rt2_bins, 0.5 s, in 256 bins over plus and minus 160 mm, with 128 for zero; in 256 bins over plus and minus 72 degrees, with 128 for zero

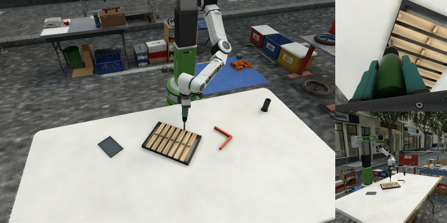R 830 -299 189, 0 0 -100, 98 -18 0, 37. Base. Camera 1681 -601 1032, -71 16 -68, 25 97 -3

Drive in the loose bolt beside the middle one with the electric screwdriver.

0 128 128 125 128 128 128 255 128 128 128
